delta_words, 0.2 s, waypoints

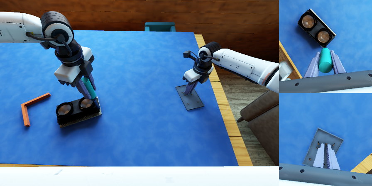R 260 590 409, 0 100 0, 86 0 52, 9. L -195 439 303, 0 100 -1, 28 1 96, 33. Base. Head 0 56. Camera 605, 0 83 56, 100 0 0

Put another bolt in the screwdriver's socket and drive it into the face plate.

R near 1 close 9 L tipaway 0 close 33 B500500500
